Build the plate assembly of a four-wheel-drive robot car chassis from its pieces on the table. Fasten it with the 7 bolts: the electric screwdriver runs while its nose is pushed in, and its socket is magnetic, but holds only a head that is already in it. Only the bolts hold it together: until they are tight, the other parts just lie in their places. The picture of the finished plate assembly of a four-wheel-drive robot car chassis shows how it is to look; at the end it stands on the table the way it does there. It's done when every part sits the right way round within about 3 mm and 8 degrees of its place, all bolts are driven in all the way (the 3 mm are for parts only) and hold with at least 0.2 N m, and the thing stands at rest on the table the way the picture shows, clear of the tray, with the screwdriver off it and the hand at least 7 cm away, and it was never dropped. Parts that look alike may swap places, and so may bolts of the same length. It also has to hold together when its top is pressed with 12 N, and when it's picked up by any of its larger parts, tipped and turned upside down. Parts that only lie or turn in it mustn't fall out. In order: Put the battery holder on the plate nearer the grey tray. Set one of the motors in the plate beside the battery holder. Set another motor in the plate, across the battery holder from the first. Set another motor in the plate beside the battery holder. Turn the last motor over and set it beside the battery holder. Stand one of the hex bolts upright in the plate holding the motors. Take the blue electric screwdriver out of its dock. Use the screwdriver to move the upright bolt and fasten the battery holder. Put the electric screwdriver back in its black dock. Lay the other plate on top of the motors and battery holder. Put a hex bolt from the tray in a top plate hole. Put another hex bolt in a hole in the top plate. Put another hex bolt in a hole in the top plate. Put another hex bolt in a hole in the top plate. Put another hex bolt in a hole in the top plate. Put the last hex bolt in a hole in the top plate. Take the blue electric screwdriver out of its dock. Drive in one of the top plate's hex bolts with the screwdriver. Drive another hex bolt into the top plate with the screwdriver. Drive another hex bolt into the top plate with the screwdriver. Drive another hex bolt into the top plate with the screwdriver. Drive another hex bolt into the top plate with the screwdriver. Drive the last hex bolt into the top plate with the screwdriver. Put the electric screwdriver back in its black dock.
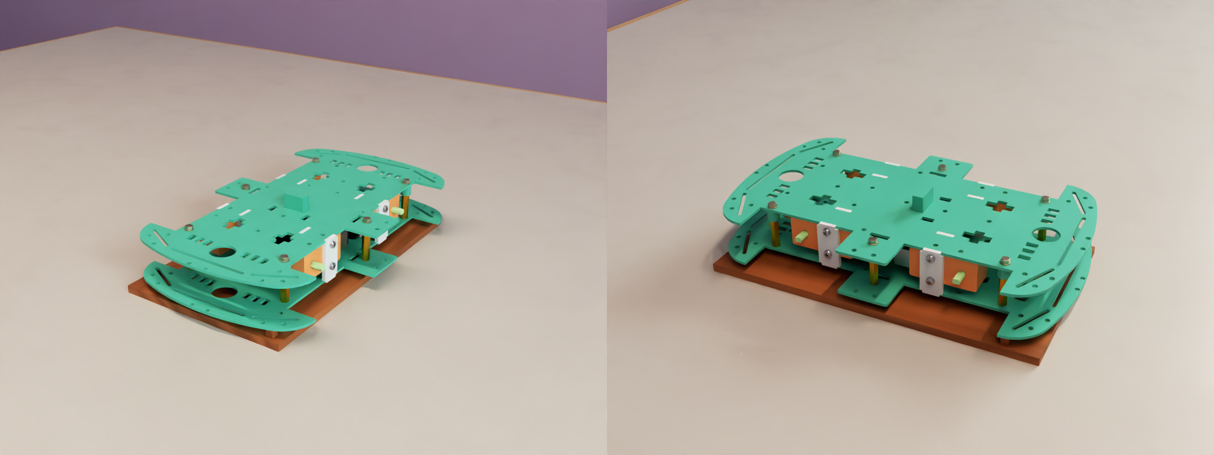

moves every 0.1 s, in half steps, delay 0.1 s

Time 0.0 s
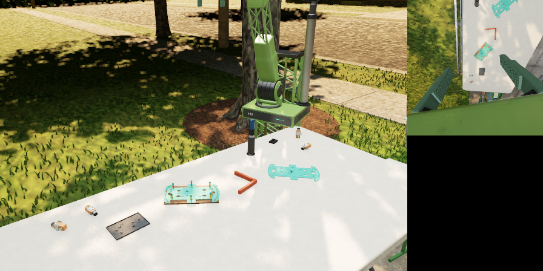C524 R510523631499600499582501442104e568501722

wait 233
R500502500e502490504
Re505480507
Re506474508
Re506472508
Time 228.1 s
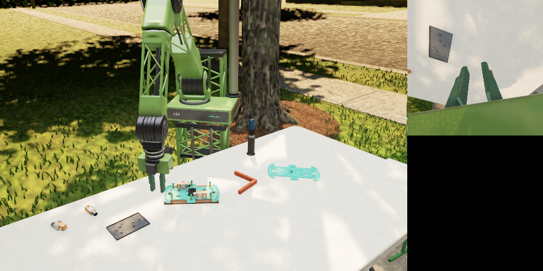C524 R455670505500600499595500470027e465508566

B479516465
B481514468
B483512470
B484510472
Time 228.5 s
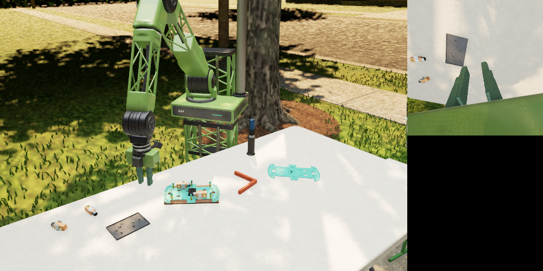C524 R443670517500600499592500460027e459508576

B486509475
B488508478
B489507481
B490505483
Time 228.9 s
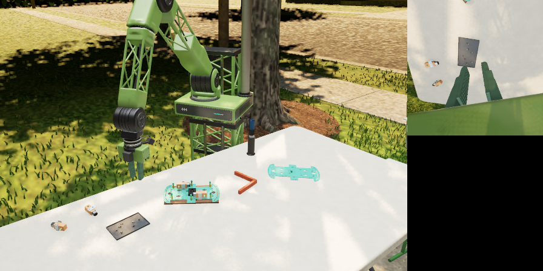C524 R434670526500600499588500453027e455508583

B492504485
B494504488
B496502491
B497501494
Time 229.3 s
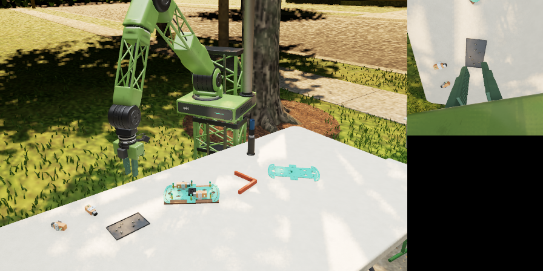C524 R429670531500600499586500449027e452508587

B498501496
hold
hold
hold
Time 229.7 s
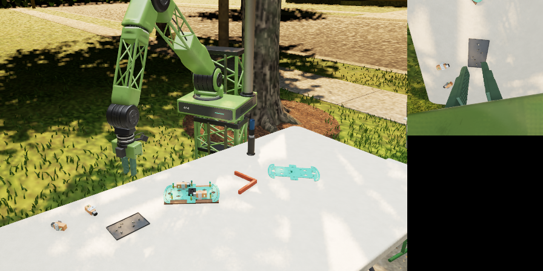C524 R428670532500600499586500448027e452508588

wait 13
R497502500500500500505
R493506502
R480514504500500500513
R465524506
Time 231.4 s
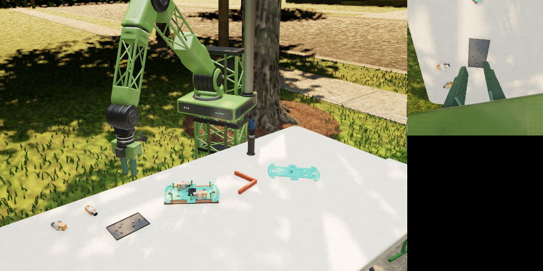C524 R427671533500600499586500449036e450509588

R450534509500502500513
R437544511
R430552513500502500513
R424554513
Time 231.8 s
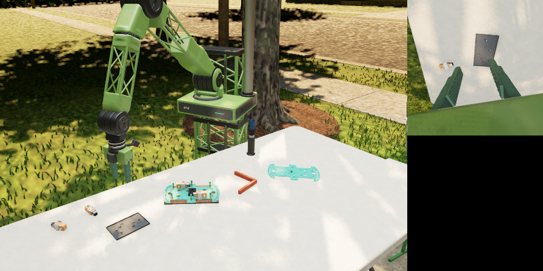C524 R417678535500600499585500448057e443515587

R424554513500502500503
R423554515
R425556516
R423554515499502502500
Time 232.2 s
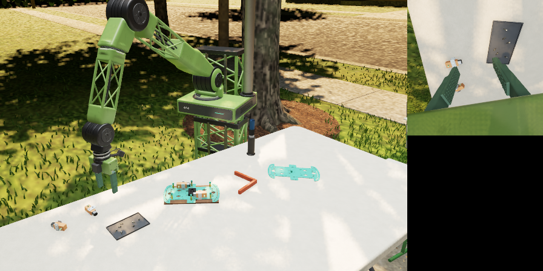C524 R398692538500600500585500447071e425529586

R427550513
R437544511500502500500
R452534509
R468524506
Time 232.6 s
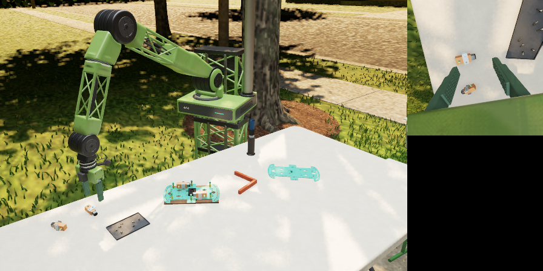C524 R383702541500600500584500445071e414538586

R482512503
R492506501
hold
hold
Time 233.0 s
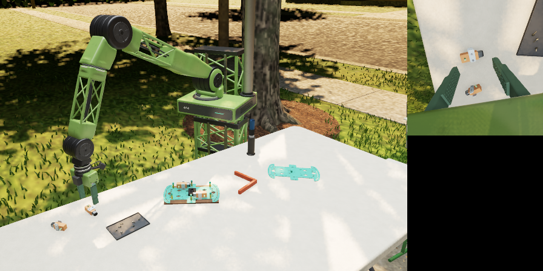C524 R379705542500600500584500445071e412540587

hold
hold
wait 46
R500500500504502498500
R500502500512504495500
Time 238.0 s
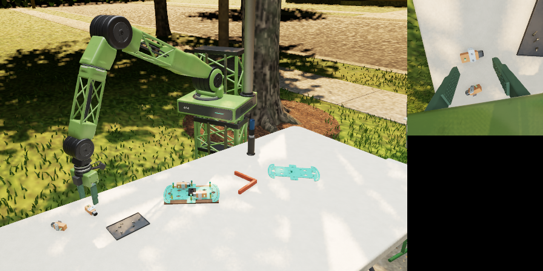C524 R379705542500600501583500445071e412541586

R500504500521504492500
R498504499526504488500
R497504500533506487500
R497506500537508485500
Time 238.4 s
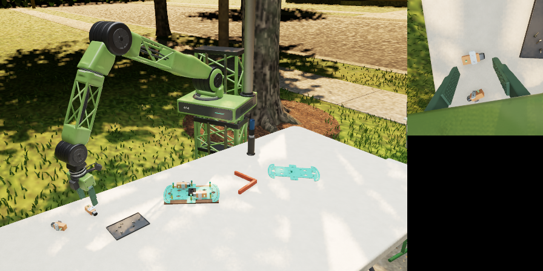C524 R379706542509597520581504442071e412549582

R497506500540508485500
R497508500541508483500
R498514499540508482500
R498518499539508483500
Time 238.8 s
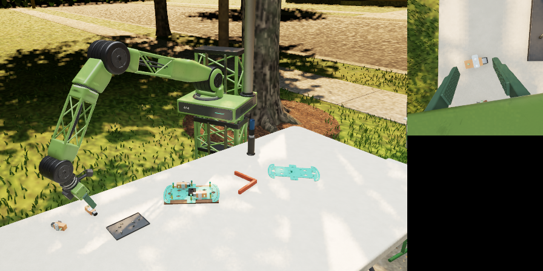C524 R378708542523585547578512439071e409568575

R497520500534506485500
R498520499528504490500
R498516499519504493500
R498510499511502494500
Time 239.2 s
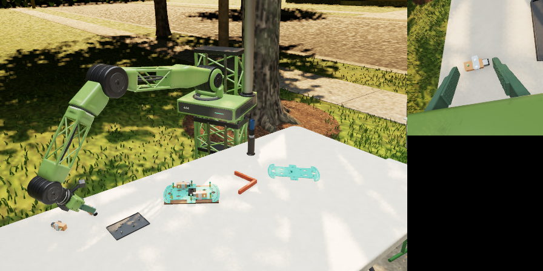C524 R378711542532571562577519439071e406587571

hold
hold
hold
hold
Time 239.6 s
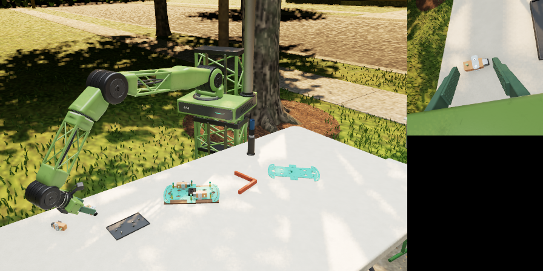C524 R377712542533570564577519439071e406590571

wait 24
R502502501
R503506505
R505510510
R507516514
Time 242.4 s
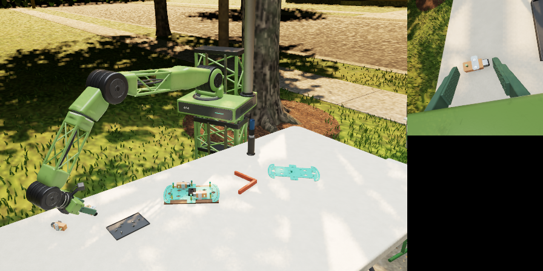C524 R378713543533570564577519439071e406590571

R510520516
R510518516
R507512514
R503508508
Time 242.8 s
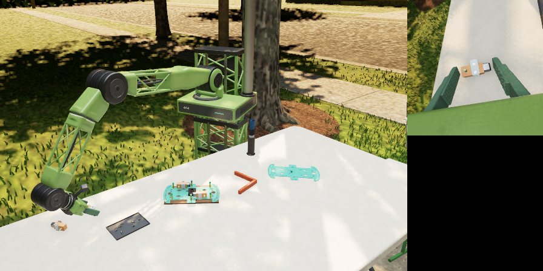C524 R380717546533570564577519439071e406590571

R502504504
hold
R500500500
R500500500500500500477
hold
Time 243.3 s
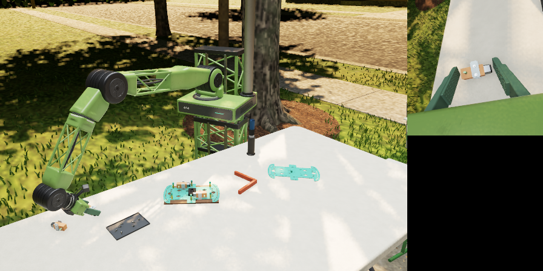C524 R380718547533570564577518439071e406590571

hold
hold
hold
hold
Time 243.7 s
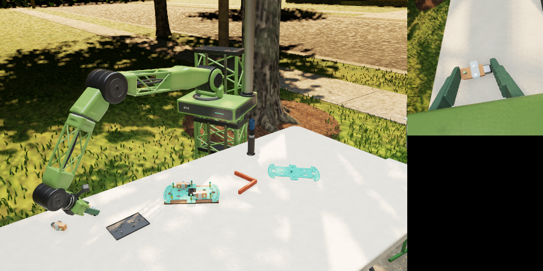C524 R380718547533570564577518439062e406590571

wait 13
R500494500
R500486500502502501500
R500480500502506507500
R500478497504510511500
R500482497505518518500
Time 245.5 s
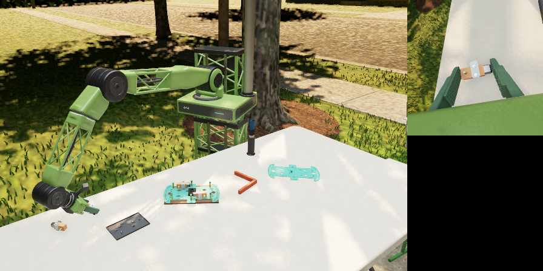C524 R380714547533570563575522437062e406586571

R500490497509526526500
R498494499509530532500
R498498496509532535500
R498500496510534538500
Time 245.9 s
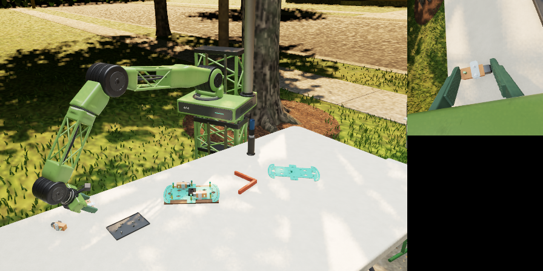C524 R380712546531573562558537427062e407583572

R500500497511534536500
R498498499511534536500
R498500499511534536500
R500500497510534538500
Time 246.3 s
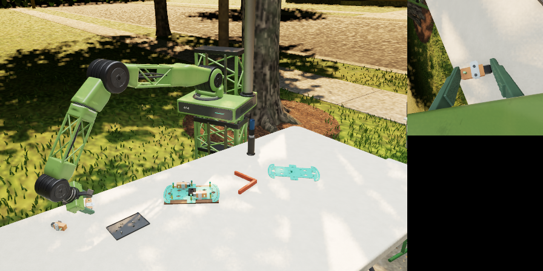C524 R379712546525576560519557420062e408579572

R498500499510534538500
R497500497509534535500
R497500497509534535500
R498500499511534536500
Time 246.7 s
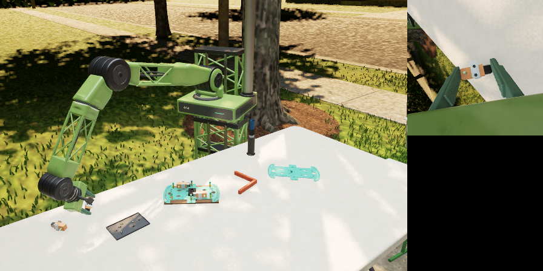C524 R379712545520578559481562424062e410577571

R498500499511534536500
R498502499511534536500
R498502499511534536500
R498502499511534536500
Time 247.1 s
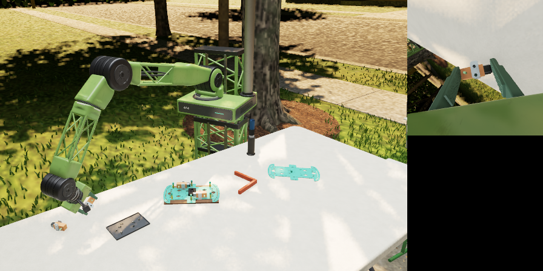C524 R379712545514578561445558439062e412577570

R498504499511534536500
R500506500511534536500
R500506500511534536500
R498508499511532536500
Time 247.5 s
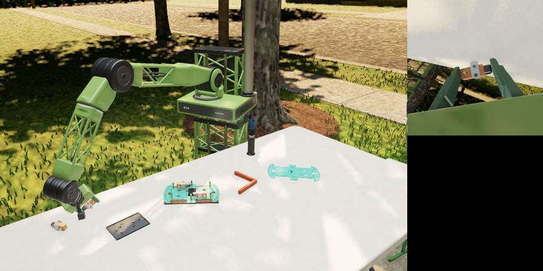C524 R379713545510576564418542462062e414579568

R500510500511532536500
R499510502511534536500
R499510502511534536500
R500510500509530532500
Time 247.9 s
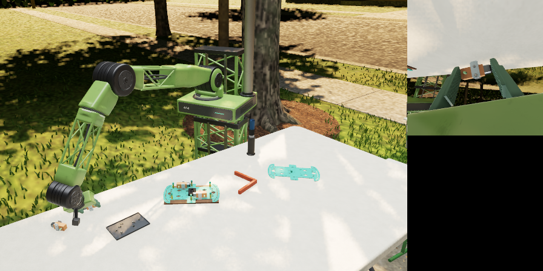C524 R378715545506573568402519489062e415583566

R501506498507524525500
R500502500505516518500
R500504500504510511500
hold
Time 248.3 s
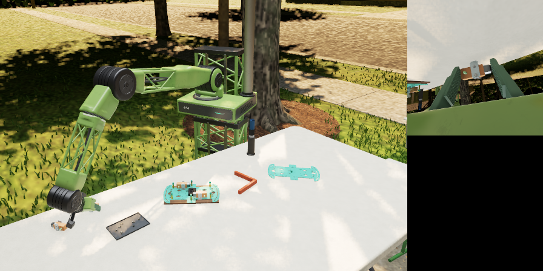C524 R378717545505571571400501506062e416586565

hold
R500498500499500502500
hold
R500500500500500500500
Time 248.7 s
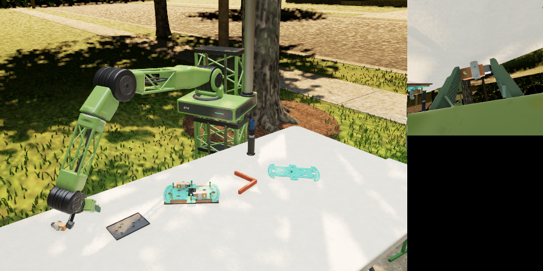C524 R378717545505571571400500507062e416585565

hold
hold
hold
hold
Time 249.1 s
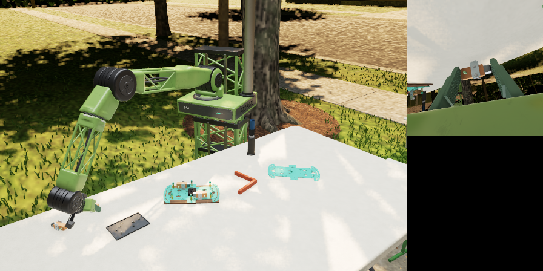C524 R378717545505571571400500507062e416586565

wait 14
R500502500
R500508500
R500512500
R500512500
R500508500497500500500
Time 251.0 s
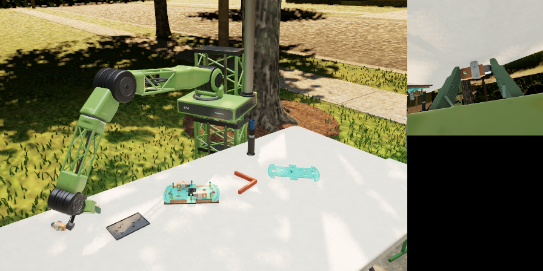C524 R378719545505571571400500507062e415588565

hold
hold
R500500500500500500515
R500500500500500500510
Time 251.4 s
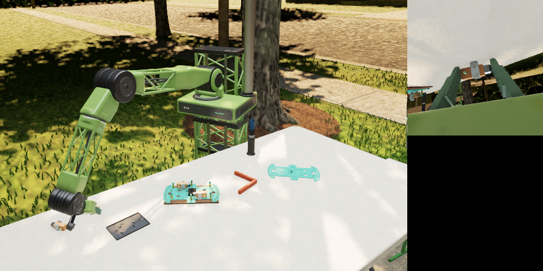C524 R378720545505572570400500507062e415587565

hold
hold
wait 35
R500496497
R499490492500500500497
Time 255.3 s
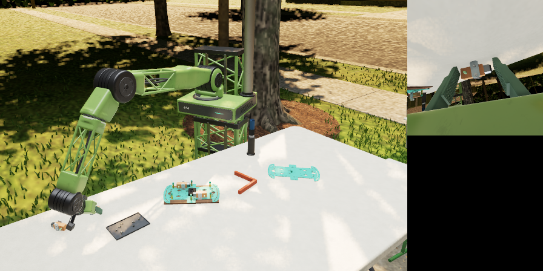C524 R378720545505572570400500507072e415587565

R499484486498498499500
R497478482497494497493
R495472485494486495500
R495470490491478492492
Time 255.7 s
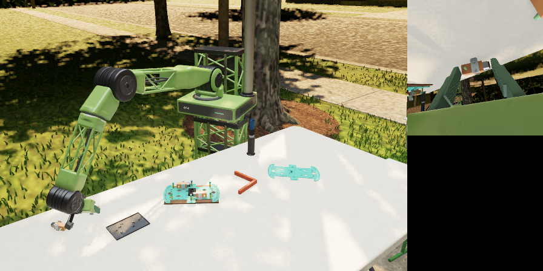C524 R378716542504572569400501505060e416585565

R494470498486470488500
R492474501483462485492
R489480506482458484500
R489486506480458483493
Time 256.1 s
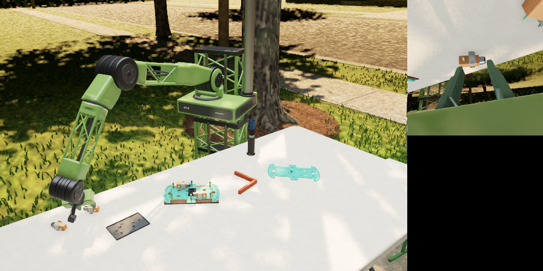C524 R376709541494580560403510477043e419570568

R490490505480458483500
R493496505479458484496
R495500506479456484500
R495500506480456483500
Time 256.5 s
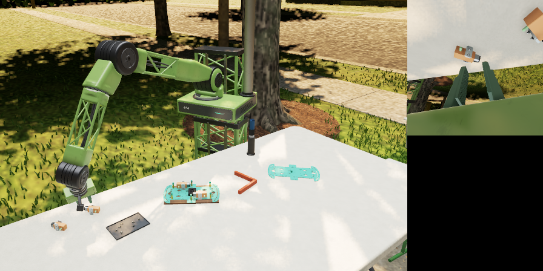C524 R374708542487589544418516445030e419557573

R495504506482458484500
R495504506482458484500
R496504505480458483500
R497504503480460483503
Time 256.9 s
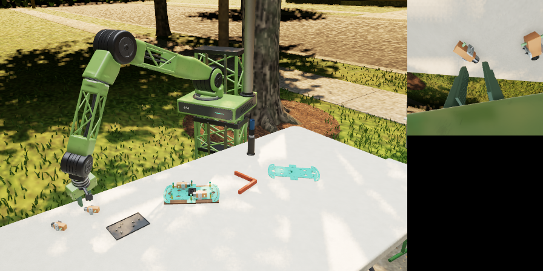C524 R373709543487595527443515419030e416550578

R499506504482462484500
R499508504482462484500
R499508504482464487496
R499510504484468488500
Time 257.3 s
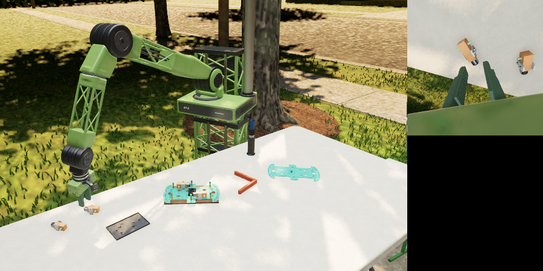C524 R373710544492599511471508404033e411546584

R503508503488474489500
R502508501492480491500
R500504503492486493500
R500504503495490496500
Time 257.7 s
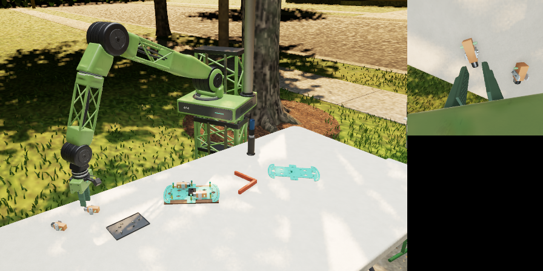C524 R373712545498600501490501401029e408546587

hold
hold
hold
hold
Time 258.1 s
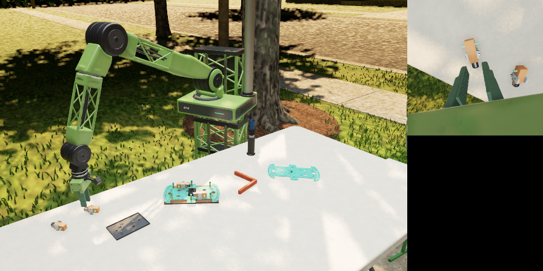C524 R373713545499600500493500400029e407547587

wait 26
R500504500
R500512500498502499500
R500522500
R499528502500504500500
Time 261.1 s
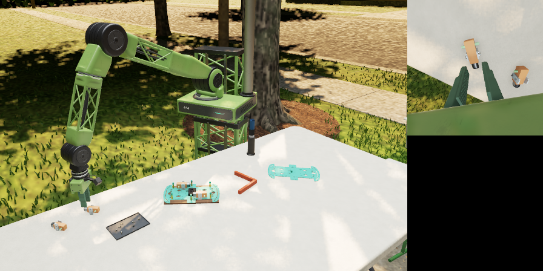C524 R373714545500600500492500400029e406549586

R499526502
R499522502
R500514500
R501508498
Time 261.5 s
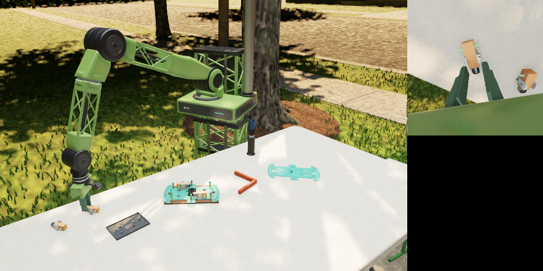C524 R373720545500600500491500400029e405553585

R500504500
hold
R500500500500500500479
hold
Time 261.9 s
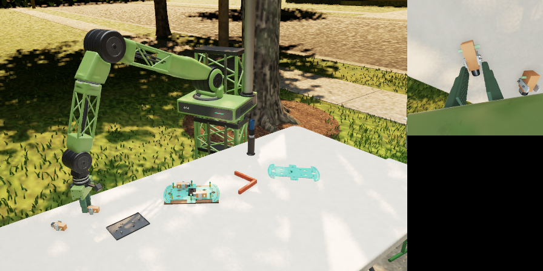C524 R373720545500600500491500400029e405553585

hold
hold
hold
hold
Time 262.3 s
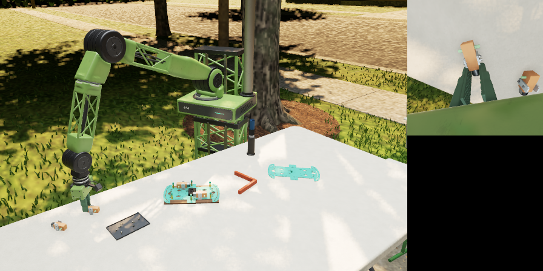C524 R373720545500600500491500400017e405553585

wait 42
R500498500
R500494500
R504484498
R508472497500502500500
R515462495
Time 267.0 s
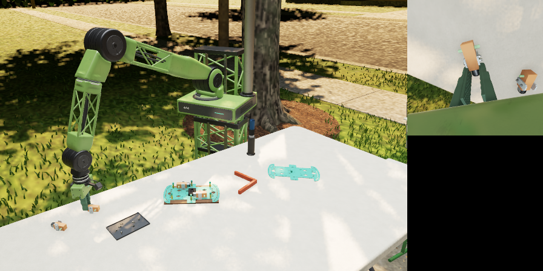C524 R374718545500600500491500400017e406552585

R524454491500502500500
R528454490
R529456488501502498500
R522468490501504498500
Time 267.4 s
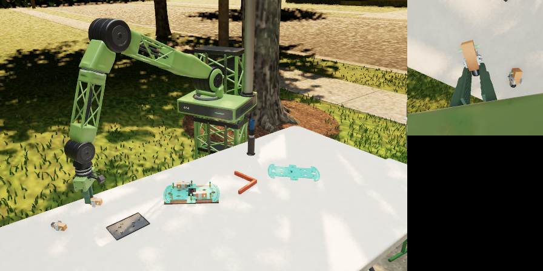C524 R379708543499600500489500401017e411543586

R515478492
R510490498
hold
R500500500
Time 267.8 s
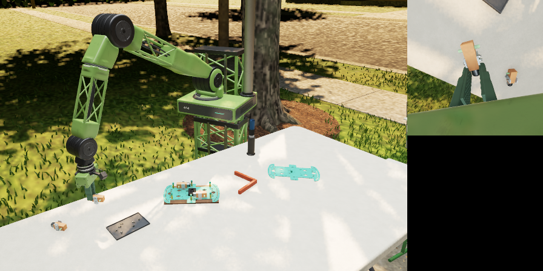C524 R382704542500600500488500401017e415539586

hold
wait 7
B495502501
B488506503
B479511504
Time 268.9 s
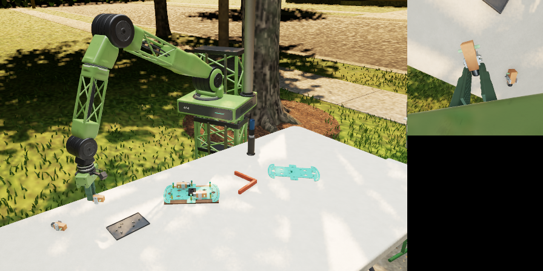C524 R383705542500600500488500401017e417539587

B470514506
B462518507
B456522509
B451525510
